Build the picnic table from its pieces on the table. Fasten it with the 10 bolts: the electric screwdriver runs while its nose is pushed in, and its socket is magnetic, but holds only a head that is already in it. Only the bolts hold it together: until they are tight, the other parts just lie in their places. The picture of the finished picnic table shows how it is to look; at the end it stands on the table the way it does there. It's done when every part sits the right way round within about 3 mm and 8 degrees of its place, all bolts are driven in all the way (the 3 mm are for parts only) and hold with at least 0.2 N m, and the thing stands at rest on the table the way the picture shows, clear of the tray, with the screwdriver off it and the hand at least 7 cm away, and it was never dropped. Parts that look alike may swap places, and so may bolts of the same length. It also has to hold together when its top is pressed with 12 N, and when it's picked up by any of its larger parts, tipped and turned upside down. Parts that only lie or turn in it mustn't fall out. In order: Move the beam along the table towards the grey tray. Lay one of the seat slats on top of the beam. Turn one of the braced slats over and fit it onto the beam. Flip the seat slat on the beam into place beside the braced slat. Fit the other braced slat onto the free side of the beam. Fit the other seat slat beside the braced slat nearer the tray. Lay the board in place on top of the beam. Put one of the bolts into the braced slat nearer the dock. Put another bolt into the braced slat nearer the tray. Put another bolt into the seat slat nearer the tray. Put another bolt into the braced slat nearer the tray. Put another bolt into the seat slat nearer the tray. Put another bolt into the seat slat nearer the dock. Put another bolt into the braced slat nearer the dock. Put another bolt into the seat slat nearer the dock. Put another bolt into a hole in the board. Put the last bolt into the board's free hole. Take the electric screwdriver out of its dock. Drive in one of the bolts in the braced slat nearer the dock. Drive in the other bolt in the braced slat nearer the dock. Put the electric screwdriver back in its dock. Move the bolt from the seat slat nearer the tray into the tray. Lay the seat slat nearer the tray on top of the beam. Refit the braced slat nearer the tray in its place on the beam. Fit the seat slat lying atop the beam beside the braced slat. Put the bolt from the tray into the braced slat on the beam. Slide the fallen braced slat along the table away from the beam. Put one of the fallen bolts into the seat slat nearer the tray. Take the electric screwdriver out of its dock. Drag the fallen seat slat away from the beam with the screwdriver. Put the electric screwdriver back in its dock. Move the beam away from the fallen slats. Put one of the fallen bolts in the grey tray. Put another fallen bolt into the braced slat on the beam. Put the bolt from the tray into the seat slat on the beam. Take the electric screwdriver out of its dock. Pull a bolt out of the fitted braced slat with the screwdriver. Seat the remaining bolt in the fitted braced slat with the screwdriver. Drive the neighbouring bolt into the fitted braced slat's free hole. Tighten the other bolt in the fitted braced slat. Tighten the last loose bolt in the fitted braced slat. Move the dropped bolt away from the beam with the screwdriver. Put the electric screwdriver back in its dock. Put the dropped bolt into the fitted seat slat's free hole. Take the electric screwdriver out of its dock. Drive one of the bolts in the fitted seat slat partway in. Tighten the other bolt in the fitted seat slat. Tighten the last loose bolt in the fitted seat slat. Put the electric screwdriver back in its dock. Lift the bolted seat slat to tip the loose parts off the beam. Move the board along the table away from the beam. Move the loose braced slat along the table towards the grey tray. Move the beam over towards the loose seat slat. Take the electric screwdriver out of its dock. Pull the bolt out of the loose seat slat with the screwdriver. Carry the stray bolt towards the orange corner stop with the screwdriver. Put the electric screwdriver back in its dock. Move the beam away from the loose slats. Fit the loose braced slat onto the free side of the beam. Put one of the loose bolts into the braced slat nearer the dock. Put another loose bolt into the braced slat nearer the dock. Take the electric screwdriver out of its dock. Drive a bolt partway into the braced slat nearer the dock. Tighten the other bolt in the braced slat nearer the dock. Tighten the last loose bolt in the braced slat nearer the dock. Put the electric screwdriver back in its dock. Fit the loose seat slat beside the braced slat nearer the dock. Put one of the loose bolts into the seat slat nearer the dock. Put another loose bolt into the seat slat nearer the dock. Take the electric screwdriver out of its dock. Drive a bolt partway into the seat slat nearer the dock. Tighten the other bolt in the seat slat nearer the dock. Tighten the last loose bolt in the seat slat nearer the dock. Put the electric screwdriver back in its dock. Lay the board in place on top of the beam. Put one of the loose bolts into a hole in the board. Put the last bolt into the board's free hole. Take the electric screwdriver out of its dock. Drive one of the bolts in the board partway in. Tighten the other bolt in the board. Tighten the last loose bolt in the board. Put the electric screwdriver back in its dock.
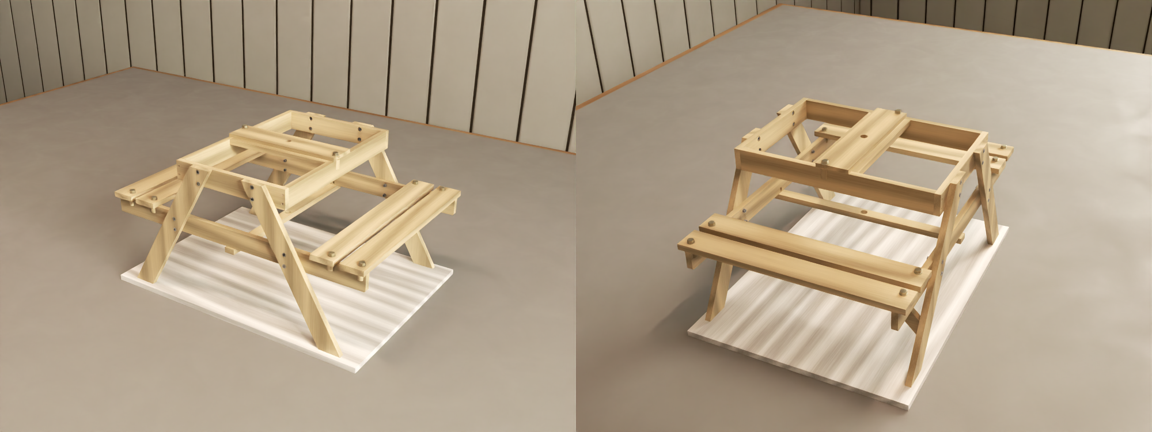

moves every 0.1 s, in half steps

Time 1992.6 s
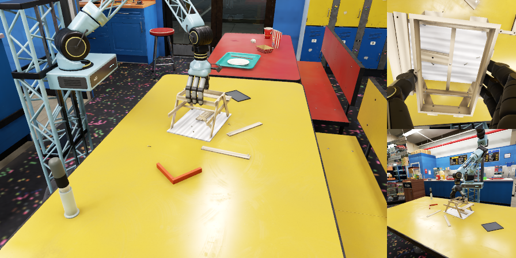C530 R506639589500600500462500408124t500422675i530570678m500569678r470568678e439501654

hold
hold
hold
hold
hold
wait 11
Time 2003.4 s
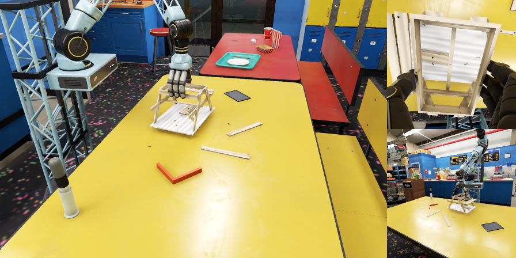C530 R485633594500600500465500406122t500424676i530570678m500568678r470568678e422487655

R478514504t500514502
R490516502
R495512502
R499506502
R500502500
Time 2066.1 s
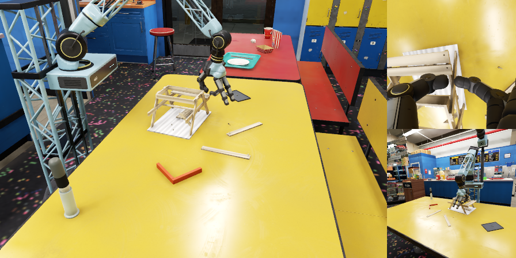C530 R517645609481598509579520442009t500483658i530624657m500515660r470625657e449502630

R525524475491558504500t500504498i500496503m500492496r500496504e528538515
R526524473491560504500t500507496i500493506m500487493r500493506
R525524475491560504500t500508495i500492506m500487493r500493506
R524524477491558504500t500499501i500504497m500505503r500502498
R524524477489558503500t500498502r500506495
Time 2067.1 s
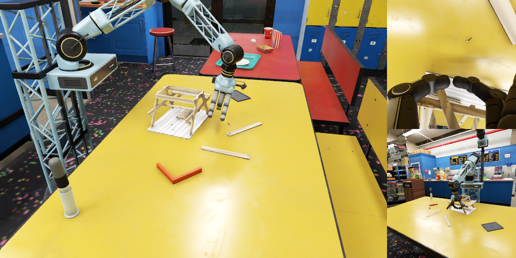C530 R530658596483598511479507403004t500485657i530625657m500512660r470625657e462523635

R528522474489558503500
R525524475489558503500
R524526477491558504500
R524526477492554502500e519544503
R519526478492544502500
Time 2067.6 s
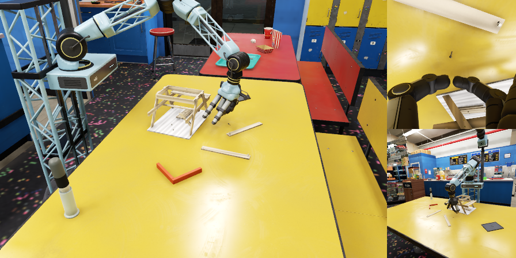C530 R538666588485598511427496432004t500485657i530625657m500512660r470625657e468535636

R514526487495534502500
R509522491496520500500
R506514494498508499500
R502506501
hold
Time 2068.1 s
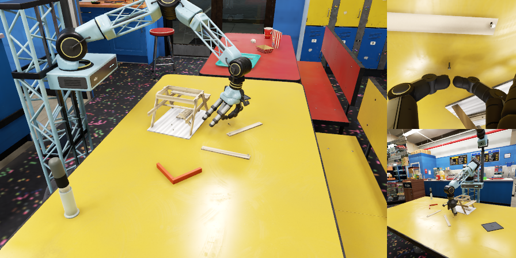C530 R541670586485598510416493446004t500485657i530625657m500512660r470625657e470541635

R500500500500500500500
hold
R498500499
hold
hold
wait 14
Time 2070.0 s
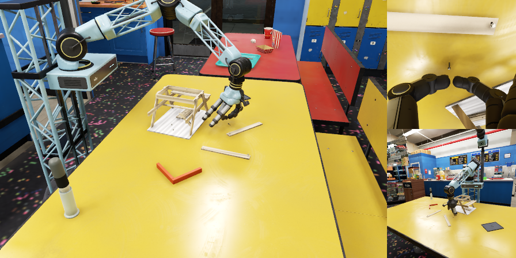C530 R541670586486598511416493446004t500485657i530625657m500512660r470625657e470541635

R504508497
R505518496
R506528494500502500500
R506530497
R505524498
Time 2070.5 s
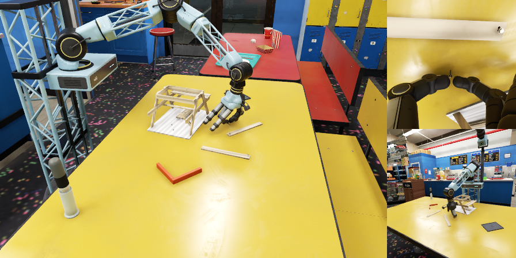C530 R542676585485598511416493446004t500485657i530625657m500512660r470625657e472545634

R500516500
hold
R498502499
hold
R500500500
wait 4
Rt500502500m500498500
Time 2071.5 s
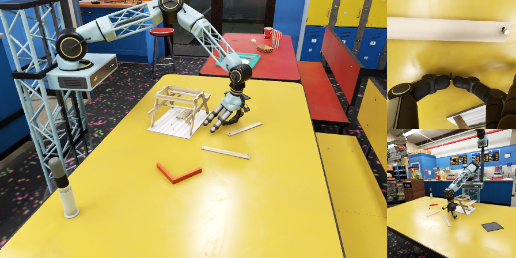C530 R542678585486598511416493446004t500485657i530625657m500512660r470625657e472546634

Rt500505500m500496500
Rm500496500
Rt500504500m500496500
Rt500499500i500499501m500499500r500499501
R500496500i500498502m500499499r500498502
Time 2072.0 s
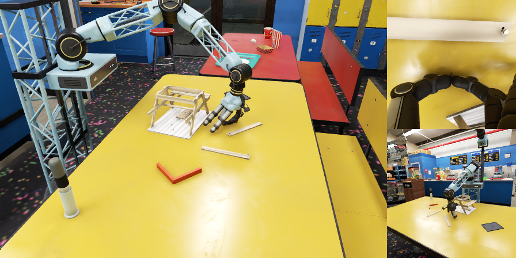C530 R542678585486598511416493446000t500488658i530625657m500510661r470625657e472546634

R500490500
R501484498t500501499i500498502m500498499r500498502
R501480498
R500480500
R500482500
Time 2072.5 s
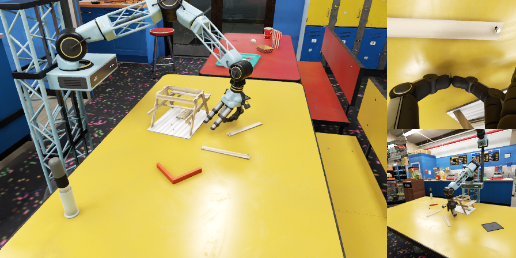C530 R542673585486598511416494446000t500487658i530622659m500510660r470622659e472543634

R500488500
hold
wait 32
Rm500498499
R499492502500498500500t500502499i500498502m500497498r500498502
R496480503500494504500i500497503r500497503
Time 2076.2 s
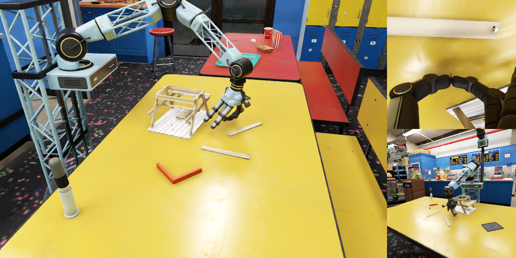C530 R542672585486598511416493446000t500487658i530622660m500510660r470622660e471542634

R494462506499484511500i500496503r500496503e496500512
R494448511497474519500i500497503r500497503
R488440518496462529500
R483438523496454537500i500501499r500501499
R482446525494450540500
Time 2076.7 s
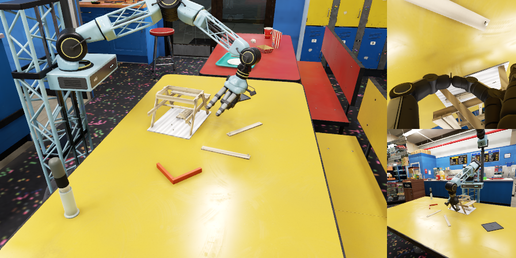C530 R539658589465594501437477426000t500487658i530617664m500510660r470617664e471543637

R481456526493448542500i500498501r500498501
R480464528495448543500i500497502r500497502
R480470528495448543500i500496503r500496503
R479472527495448543500i500496503r500496503
R478474529493448542500
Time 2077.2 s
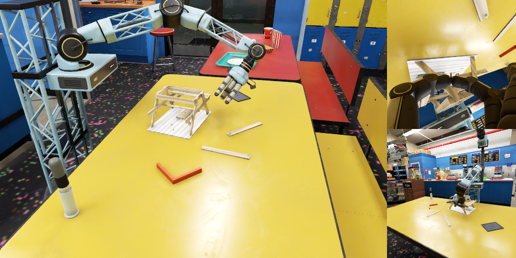C530 R533647595439575473491459409000t500487658i530613666m500510660r470613666e471553644

R478478529493448542500i500498501r500498501e489542560
R477480531493448542500
R477482531493448542500i500499500r500499500
R475482530493448542500
R471484528493448542500
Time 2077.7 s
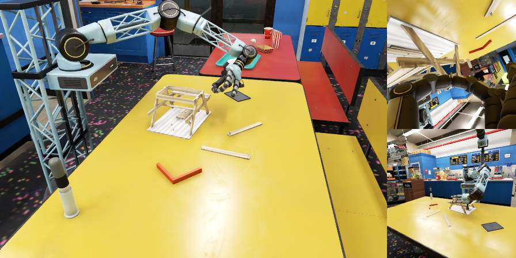C530 R526640603439546436553464424000t500487658i530610668m500510660r470610668e466559662

R471488528493446542500
R471492528493446542500
R473494529493446539500
R471502528493448539500
R471512528494448540500
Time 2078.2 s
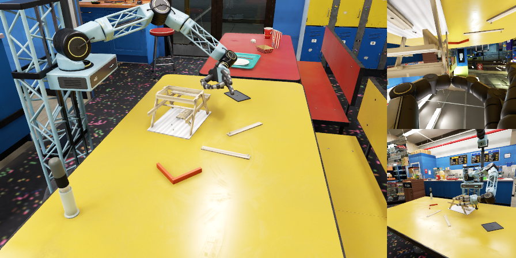C530 R519639609464524410591488461000t500487658i530610668m500510660r470610668e451557684

R474524523495454536500
R479532518497462528500
R486534513497474519500
R492530507499486511500
R496522503500494504500
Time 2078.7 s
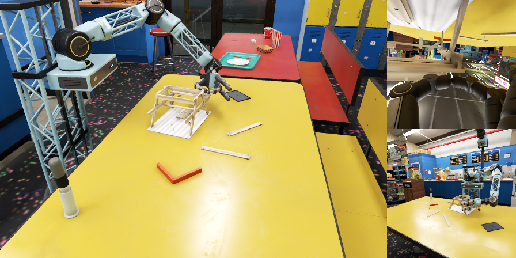C530 R516646612485516402599507486000t500487658i530610668m500510660r470610668e441558696

R500512500
R500506500
hold
R500500500
hold
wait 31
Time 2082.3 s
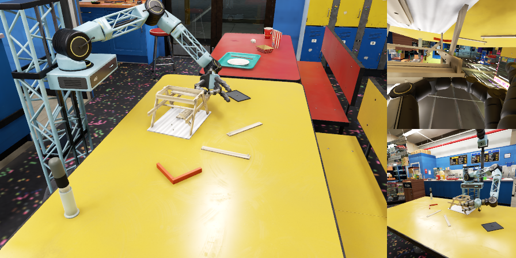C530 R516647613485516402599507486000t500487658i530610668m500510660r470610668e441559696

R500496500
R499492497
R499490497
R500488500
hold
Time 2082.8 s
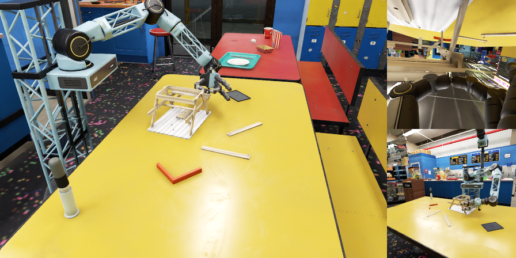C530 R516645613485516402599507486000t500487658i530610668m500510660r470610668e441558696

hold
hold
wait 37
Rm500497499
hold
hold
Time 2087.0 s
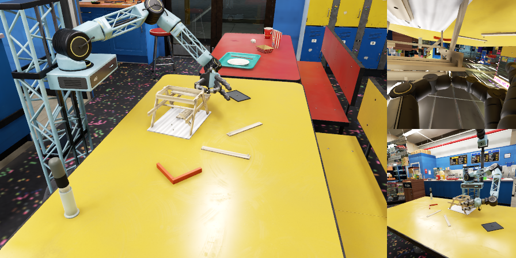C530 R516645613485516402599507486000t500487658i530610668m500510660r470610668e440558696

R498502499
R498506499
R501510498
R501510498
R500508500
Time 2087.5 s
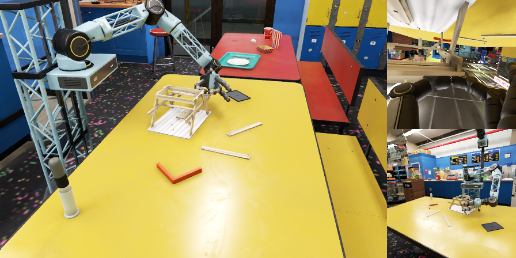C530 R516647612485516402599507486000t500487658i530610668m500510660r470610668e441559696

R500504500
hold
hold
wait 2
Rm500497498
hold
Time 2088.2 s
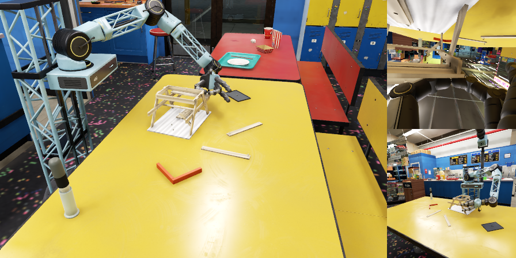C530 R516647612485516402599507486000t500487658i530610668m500510660r470610668e441559696

hold
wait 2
R498502499
hold
R500504500
R500506500
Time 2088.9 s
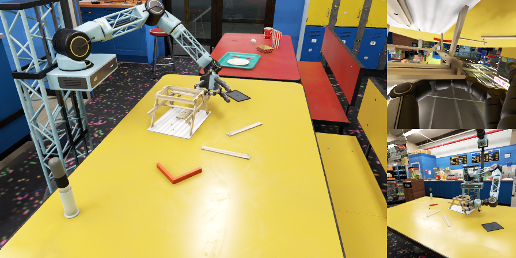C530 R516648612485516402599506486000t500487658i530610668m500510660r470610668e441560696

hold
hold
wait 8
R500502500
R500504500
R500504500
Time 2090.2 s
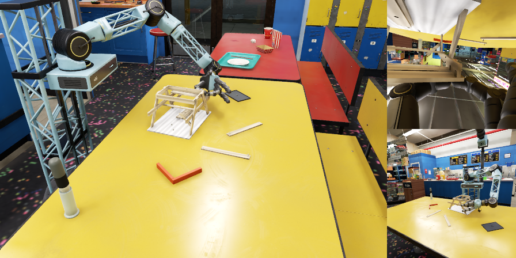C530 R516649612485516402599506486000t500487658i530610668m500510660r470610668e441561696

hold
hold
hold
hold
hold
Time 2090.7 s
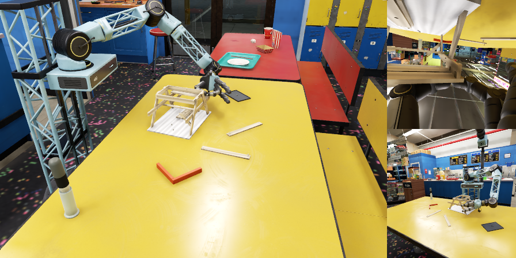C530 R516649612485516402599506486000t500487658i530610668m500510660r470610668e441561696

hold
hold
Rt500501499m500499499
Rt500501500m500499500
Rt500499500m500501500
hold
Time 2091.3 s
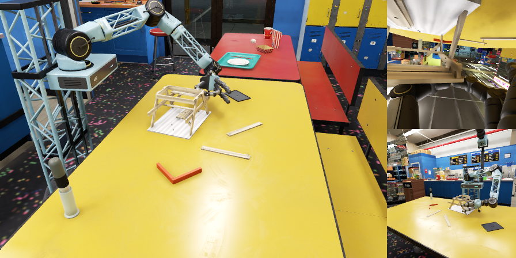C530 R516649612485516402599506486000t500487658i530610668m500510660r470610668e441561696

Rt500498500m500502500
Ri500506496m500503500r500506496
Ri500510493m500502500r500510493
Ri500511492r500510492
Ri500508493r500508494
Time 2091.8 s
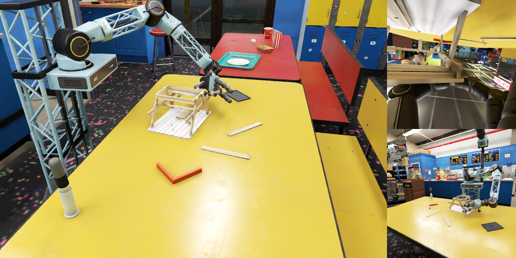C530 R516649612485516402599506486004t500485658i530620661m500512660r470619661e441561696

Ri500505496r500506496
Ri500503497
Rr500501499
Ri500501499
Rr500502498
hold
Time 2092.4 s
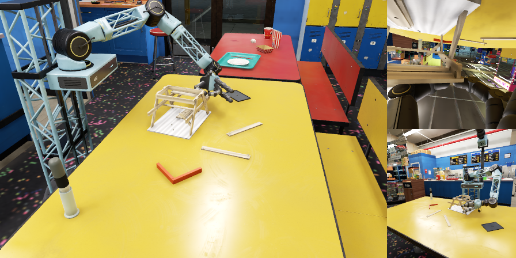C530 R516649612485516402599506486004t500485658i530625657m500512660r470623659e441561696

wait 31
R500498500
R500490500
R501484503
R502482505
R506484514503500499500
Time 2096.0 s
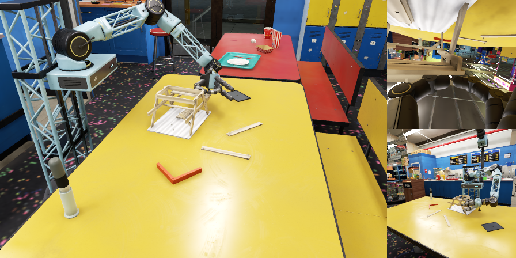C530 R516646613485516402599507486004t500485658i530625657m500512660r470623659e441559696

R515484526508500498500
R526488541518500496500
R536500551528500495500
R547512561535498494500
R554520565540498494500
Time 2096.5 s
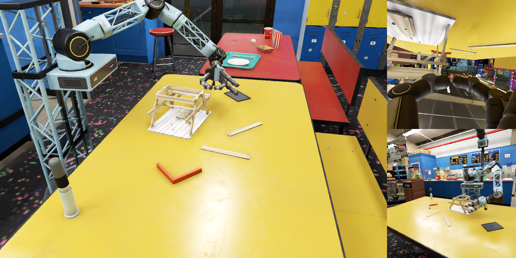C530 R525647627487538409599505488004t500485658i530625657m500512660r470623659e442550692

R556524569542500493500
R559526568545500492500
R562528567546498491500
R559528563546498491500
R559528563546498491500
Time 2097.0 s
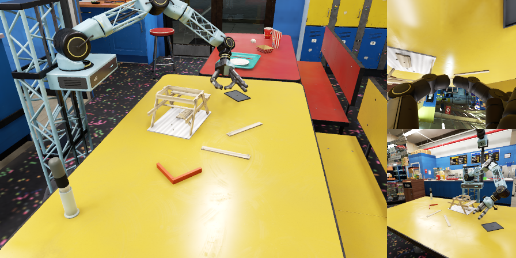C530 R541655646492571431600503491004t500485658i530625657m500512660r470623659e450544681

R558526565546500491500
R558526565546500491500
R559528563546498491500
R557528562545498492500
R554530561545498492500
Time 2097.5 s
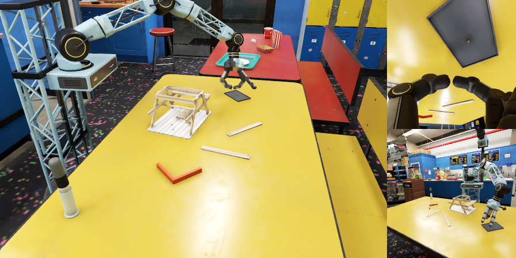C530 R557663665498593464600499492004t500485658i530625657m500512660r470623659e458543668

R547534552539500491500
R537532540531500494500
R525526529522500496500
R513520514514500496500
R504512505
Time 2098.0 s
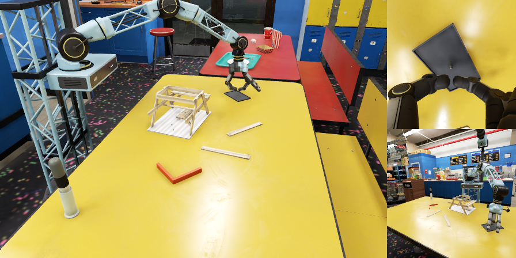C530 R564669674502598483600497492004t500485658i530625657m500512660r470623659e464547659

R502506501
R501502498
hold
hold
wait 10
R499506502500498500500
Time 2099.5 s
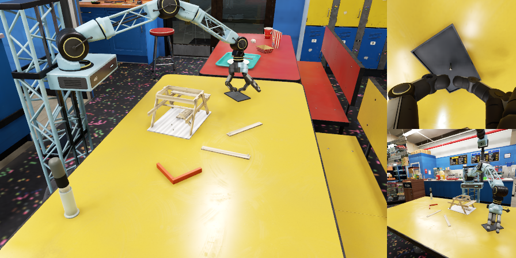C530 R564670674502599483600496492004t500485658i530625657m500512660r470623659e464547659

R499516506500496500500
R500526509500496500500
R500530504500496500500
R500524500
R498516499
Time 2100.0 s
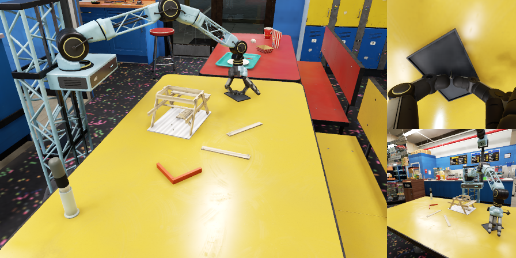C530 R565676675503599483600497495004t500485658i530625657m500512660r470623659e465552660

R500510500
hold
hold
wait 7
Rt500502500m500497500r500502498
Rt500504500m500495500
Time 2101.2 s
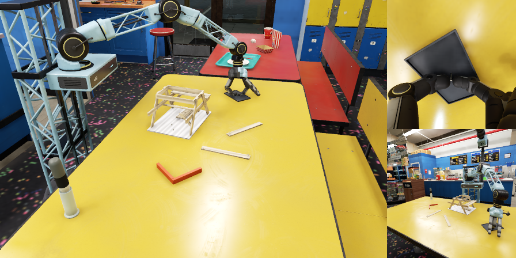C530 R565677675503599483600496495002t500486658i530625657m500511660r470622659e465553660

Rt500504500m500495500
Rt500499500m500499500
Rt500500499i500498502m500499499r500502498
Ri500497503r500501499
R498498499i500496504
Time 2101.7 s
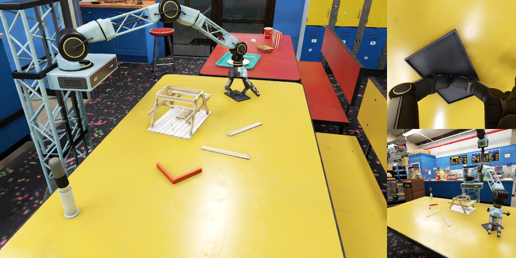C530 R565677675503599483600496495000t500487658i530623658m500510660r470621661e465553660

R498494499r500501499
R500490500i500497502
R500484500i500499500
R500480500i500499500
R500478500
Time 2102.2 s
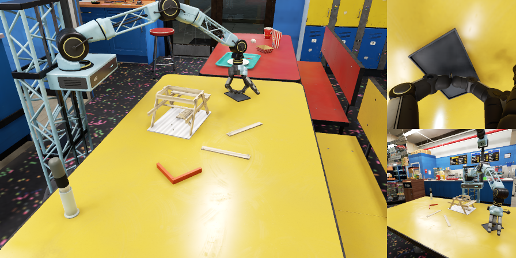C530 R564674675503599483600496495000t500487658i530619661m500510660r470619662e465550660

R500482500i500500501
hold
hold
Ri500501499
hold
hold
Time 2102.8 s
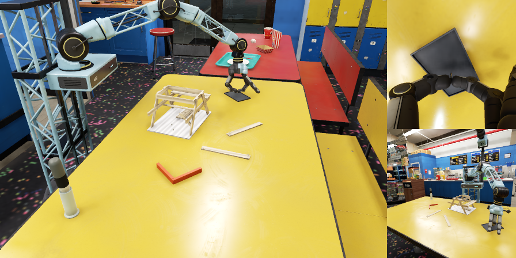C530 R564672675503599483600496495000t500487658i530619662m500510660r470619662e464549660

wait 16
R498498499m500499499r500502498
R497492496497500501500i500501499m500498499r500501499
R494484490495500502500t500502499i500500499r500499500
R484476480488500505500i500499500
R471470469479500509500r500501499
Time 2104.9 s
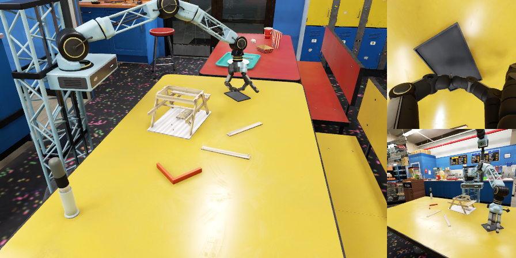C530 R563669672501598479600498495000t500487658i530615665m500510660r470614666e463547661

R458468455468500513500i500502498r500503498
R450468441463502514500
R446466432458502514500
R444466431454500514500i500505496
R442468435452498513500e469510558
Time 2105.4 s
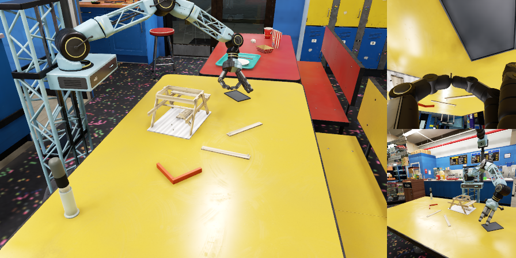C530 R549660656491585449600507494000t500487658i530611668m500510660r470616664e457545670

R442468435451498510500
R442468435453498507500
R441472432453496507500
R439472431452494504500
R439472431452492501500
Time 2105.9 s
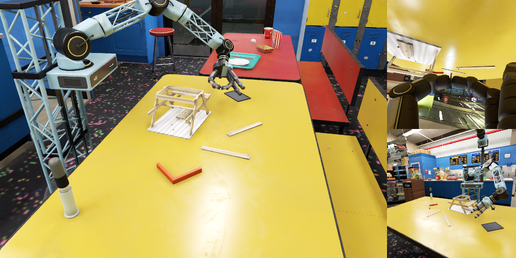C530 R534651637489557419599510493000t500487658i530612668m500510660r470616664e447545684

R440472434454490501500
R444474436454488501500
R451482444462490500500
R458492455469492499500
R473504470480494499500
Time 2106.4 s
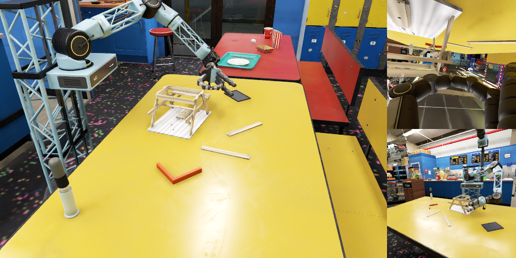C530 R521645622496528404600508498000t500487658i530612668m500510660r470616664e436551698

R483514484489496499500
R492514494493498501500
R496512498
hold
hold
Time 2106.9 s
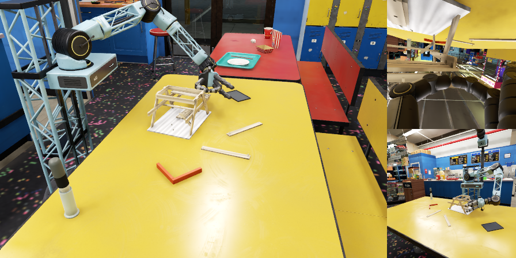C530 R518648619499519402600507500000t500487658i530612668m500510660r470616664e435556701

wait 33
R502502501
R502504501
R502506501
hold
R500502500
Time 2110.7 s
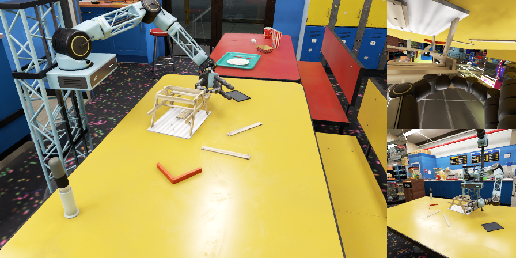C530 R518649619499519402600507500000t500487658i530612668m500510660r470616664e435557701

hold
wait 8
R500502500m500497498
R500504500
R500504500m500497499
hold
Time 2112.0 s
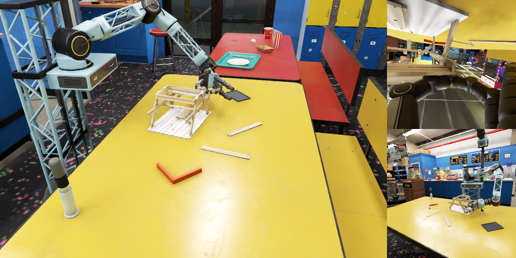C530 R519649620499519402600507500000t500487658i530612668m500510660r470616664e435558701

hold
hold
hold
hold
hold
